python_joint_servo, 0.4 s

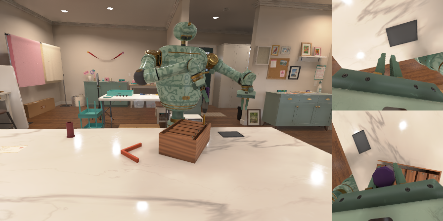R joints 67 27 -65 108 96 -97 34, 458 -17 270, 17 40 -90, 93 -37 1, 30. L joints 32 60 -35 118 106 -122 44, 379 329 188, 0 -1 -100, -64 -77 1, 13. Torso joints 387. Base. Camera 1278 -523 417, -93 30 -23, 31 95 2
right.servo_j([1.170, 0.467, -1.142, 1.880, 1.684, -1.700, 0.587])
right.gripper.move(0.030)
left.servo_j([0.554, 1.045, -0.612, 2.066, 1.856, -2.131, 0.774])
left.gripper.move(0.013)
torso.move(0.387)
base.move(0.000, 0.000, 0.000)

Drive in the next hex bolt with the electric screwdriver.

right.servo_j([1.160, 0.466, -1.144, 1.877, 1.671, -1.694, 0.581])
right.gripper.move(0.000)
left.servo_j([0.556, 1.044, -0.613, 2.064, 1.858, -2.133, 0.774])
